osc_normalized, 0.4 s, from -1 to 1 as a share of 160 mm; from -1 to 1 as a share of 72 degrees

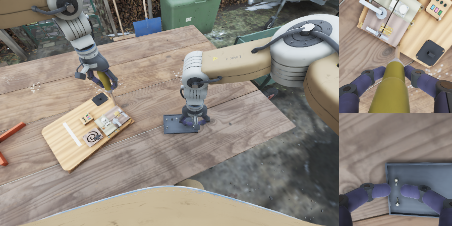R 389 -107 17, 0 -12 -99, 4 99 -12, 12, tips 0 -14 130, 0 14 130. L 492 248 151, 2 -1 -100, 18 98 0, 22, tips 0 18 145, 0 -20 146. Base. Head 0 57. Camera 94 1 570, 54 0 -84, 0 -100 0

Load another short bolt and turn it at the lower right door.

[0.000, 0.000, 0.000, 0.000, 0.000, 0.000, 0.81, 0.000, 0.000, 0.000, 0.000, 0.000, 0.000, 0.001, 0.001, 0.011, 0.000, 0.000, 0.000, 0.89, 0.000, 0.000, 0.000, 0.000, 0.000, 0.000, 0.000, 0.000, 0.000, 0.000, 0.000]
